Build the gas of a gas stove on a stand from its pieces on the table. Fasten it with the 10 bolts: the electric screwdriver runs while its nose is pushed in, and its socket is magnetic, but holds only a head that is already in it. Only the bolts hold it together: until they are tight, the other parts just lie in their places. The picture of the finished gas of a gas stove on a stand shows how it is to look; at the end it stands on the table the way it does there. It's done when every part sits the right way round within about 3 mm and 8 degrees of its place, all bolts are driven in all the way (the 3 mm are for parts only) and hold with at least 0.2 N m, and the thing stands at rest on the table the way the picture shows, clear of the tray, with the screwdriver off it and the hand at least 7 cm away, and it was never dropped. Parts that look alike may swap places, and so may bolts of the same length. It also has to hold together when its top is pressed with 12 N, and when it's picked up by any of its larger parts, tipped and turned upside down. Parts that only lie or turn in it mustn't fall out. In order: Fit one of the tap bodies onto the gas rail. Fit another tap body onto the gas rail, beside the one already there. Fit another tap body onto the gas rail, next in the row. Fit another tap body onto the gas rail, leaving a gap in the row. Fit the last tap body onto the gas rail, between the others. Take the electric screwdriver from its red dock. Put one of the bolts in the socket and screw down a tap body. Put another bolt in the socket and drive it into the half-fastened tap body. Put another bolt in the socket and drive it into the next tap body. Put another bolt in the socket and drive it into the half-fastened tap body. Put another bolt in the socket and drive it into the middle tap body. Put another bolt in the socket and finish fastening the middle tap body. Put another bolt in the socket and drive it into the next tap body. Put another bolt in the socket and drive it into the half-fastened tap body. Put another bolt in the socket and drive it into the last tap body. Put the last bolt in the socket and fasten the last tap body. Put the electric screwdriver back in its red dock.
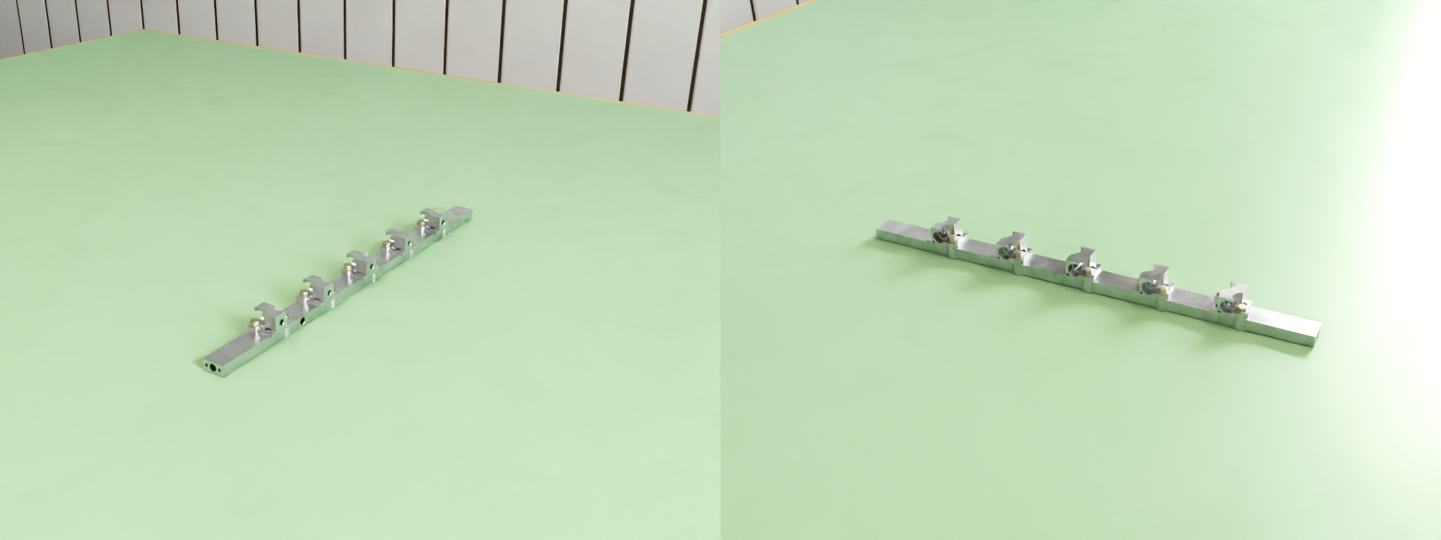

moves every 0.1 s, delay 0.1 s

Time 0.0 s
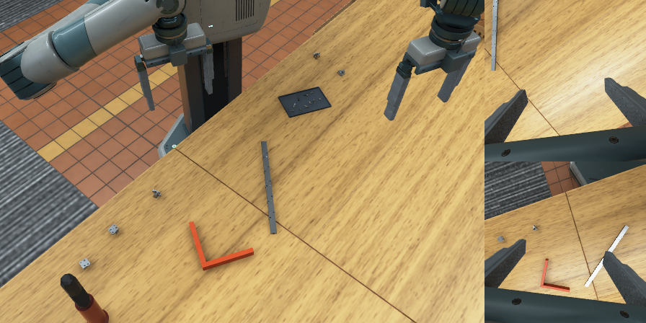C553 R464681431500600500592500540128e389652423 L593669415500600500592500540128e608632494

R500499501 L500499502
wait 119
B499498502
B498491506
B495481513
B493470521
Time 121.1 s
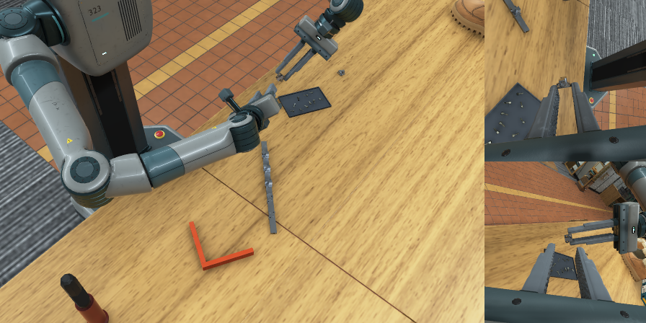C553 R517712473523538590578438507034e420688380 L527723500438576483424446536022e542666594

R511513532491491490500 L485490475494503507500
R506510521
R502506513
hold
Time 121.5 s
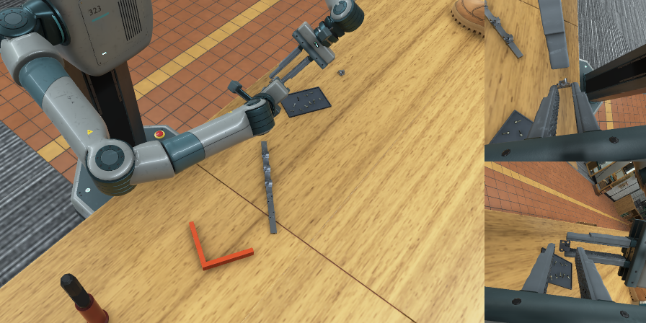C553 R521717483518544588569431520034e431688387 L523721492431570480430443543022e544668587

hold
R499499501
hold
hold
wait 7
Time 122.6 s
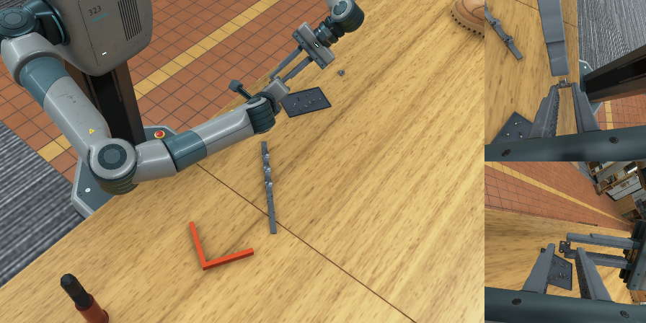C553 R521717484518544588569431521034e432688388 L523721492431570480430443543022e544668586

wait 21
R499499501
R499500503
R500501505501499500503
R501503508e506504507
R502505510502499499496
R501505511501499499500
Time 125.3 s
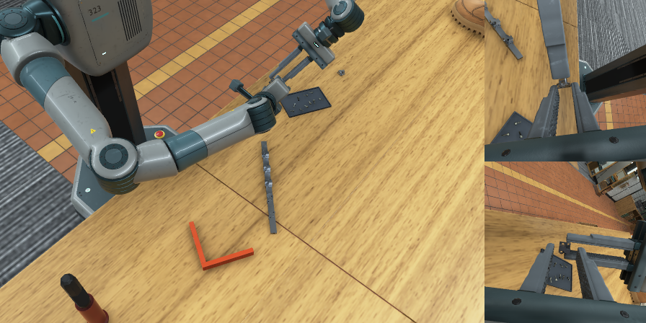C553 R522718485518544588569431521037e433689389 L523721492431570480430443543022e544668586

R500505510501499499500
R500502507
hold
hold
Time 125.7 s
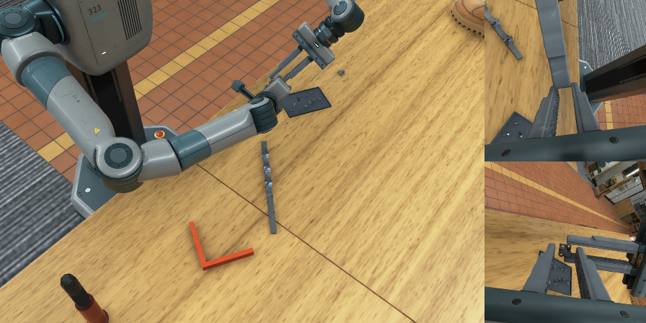C553 R522720488517543589569430521033e434691391 L523721492431570480430443543022e544668586

R499499500500500500467
hold
hold
hold
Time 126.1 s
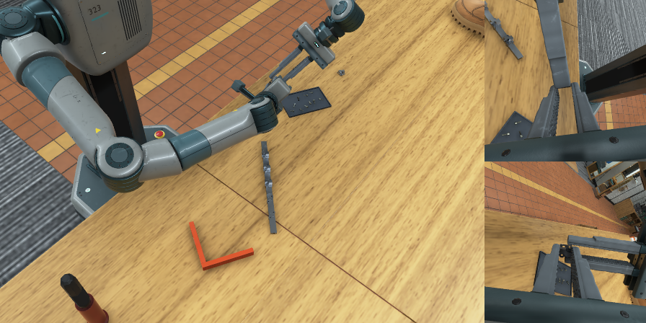C553 R522720489517543589569430521019e434691391 L523721492431570480430443543022e544668586

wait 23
L498499499500501500515
L498499499500501500513
hold
hold
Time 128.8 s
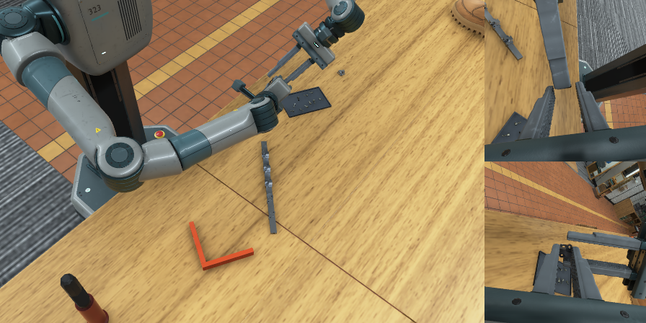C553 R522720489517543589569430521019e434691391 L523721491431570481430443543035e544668586

R498499500
hold
L500498501
L502496501
R498499499 L507494503
R498498496 L514490506501499499500
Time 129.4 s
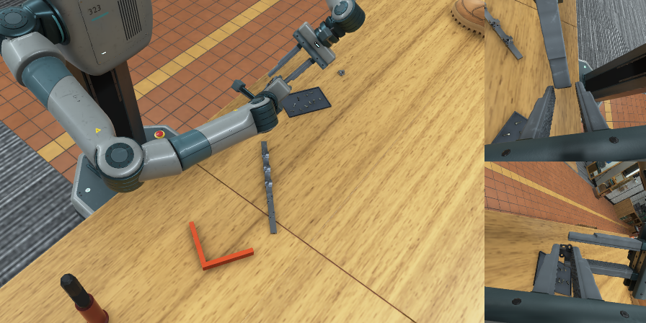C553 R522720489517543589569430521019e434691391 L523720492431570481430443543035e544668586

R497497491499500501500 L522490512503497497500
R496498482497501503500 L531492519507494494500e498487507
R495500470493502505500 L541500527511490490500
R494504457488503508500 L550509536516485487500
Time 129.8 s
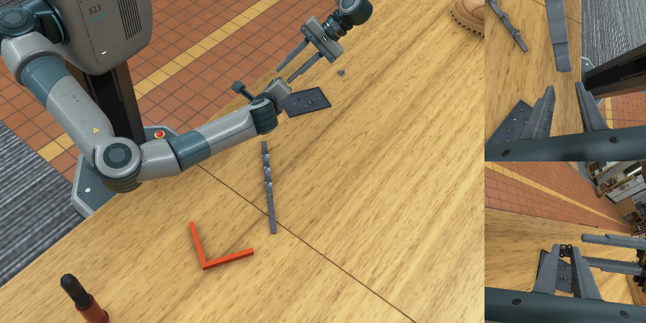C553 R522719486517544588570432521019e434690390 L530718495434572481427443538035e544666587

R494510444484505511500 L555518544519481484500
R496515433480507515500 L556522548521478481500
R498519427477509516500 L557524551521476480500
R499521425474510517500 L557524553520475479500
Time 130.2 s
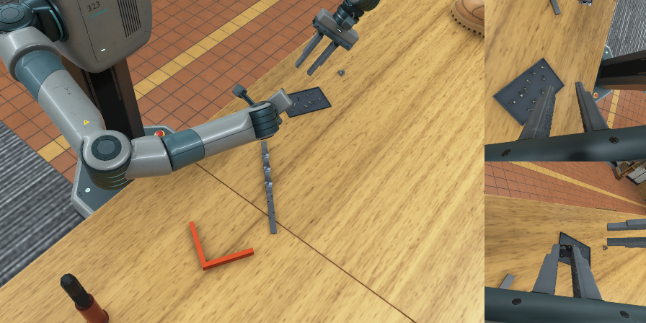C553 R521723469515560579578444527019e431680386 L547723508450585485414451513035e542662594

R499522424473512516500 L559524554518474478500
R498522423473512516500 L560524553516474477500
R497521423473513515500e507461505 L560525551515474477500e490498522
R495520422473514514500 L558525549513474478500
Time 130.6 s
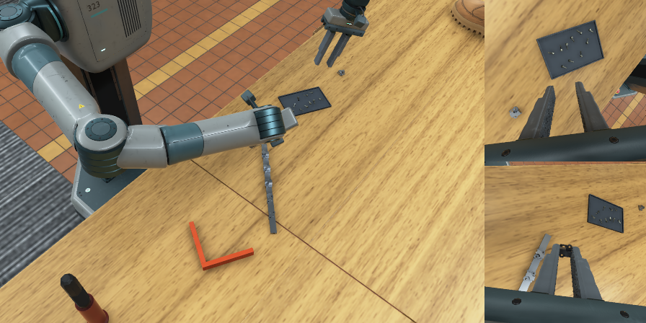C553 R521730446511580558589466530019e431667385 L565731525473596491406472480035e539661602

R495518422472514513500 L552526546511476479500
R495518422472515512500 L542528539508480482500
R496517424472515510500 L530529530505485486500
R497516426473515509500 L519528518503491491500
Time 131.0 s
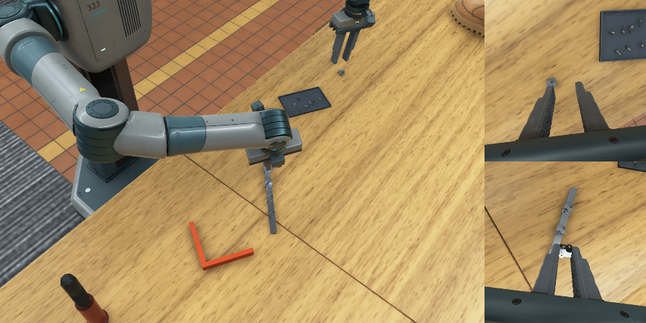C553 R521736423506595532597487522019e433657386 L580739538494600498411494455035e536662608

R497516433475513507500 L510523509
R497520444479511506500 L504517503501498497500
R498522459484508504500 L500511500
R499523474489506502500e512508512
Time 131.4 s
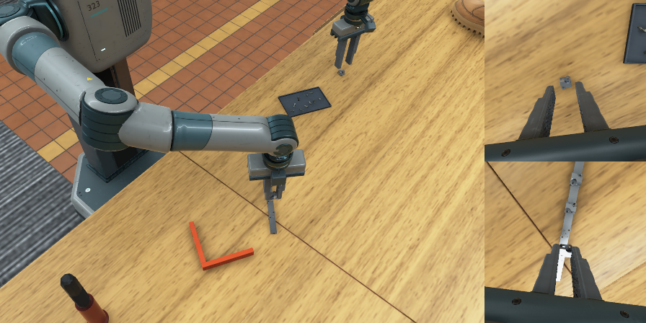C553 R520742403501600507599499510019e436653390 L584747542500600500413500450035e535664610

R499521486493503501500 Le502500496
R499516494 L499500500
R499510498
hold
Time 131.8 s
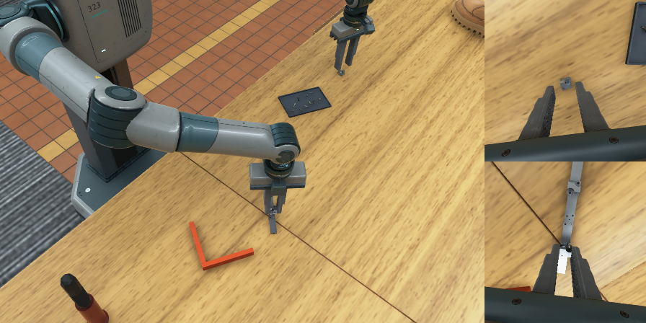C553 R520748398499600500600501507019e439654392 L584748542500600500414500450035e535665610

hold
hold
hold
R498499500
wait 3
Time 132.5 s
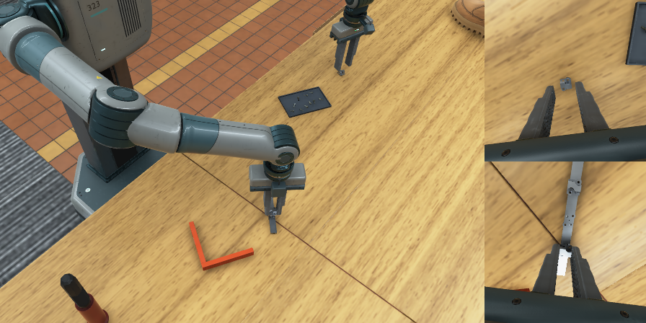C553 R520749398499600499600501507019e440654392 L584748542500600500413500450035e535664610

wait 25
R498500500
R497503500
R497506499
R497507499
R498506499
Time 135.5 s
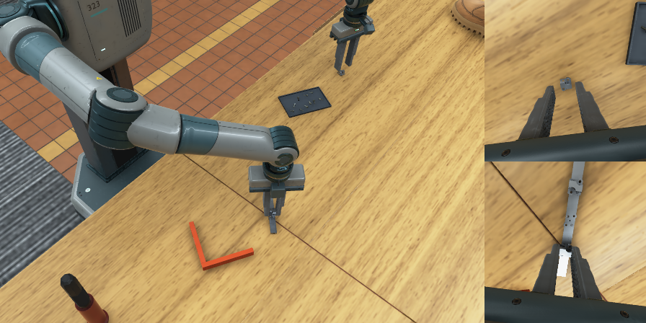C553 R520751398499600499600501507019e439655392 L584748542500600500413500450035e535664610

R499505499
R499504499
hold
hold
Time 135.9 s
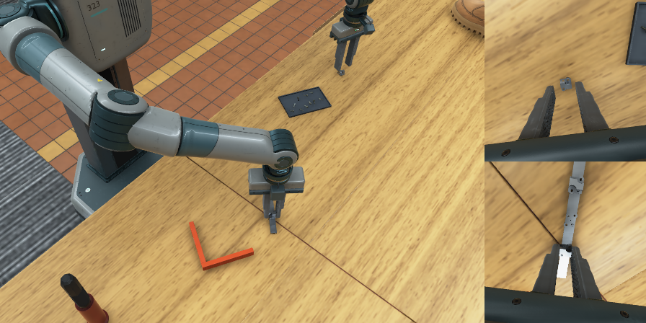C553 R520752398499600500600501507019e440656392 L584748542500600500413500450035e535664610

hold
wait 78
R499501500500500500515
R499501500500500500512 L499501499
L499504499
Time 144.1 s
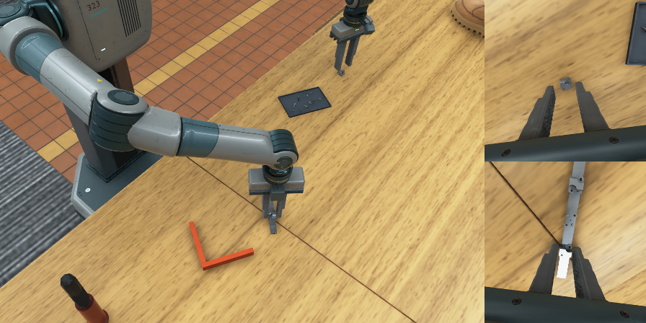C553 R520753397499600500600501507034e440657392 L584748542500600500413500450035e535664610

L499509498
L498513499500500500503
R498497500 L498515499
R498494500 L498513499500500500495
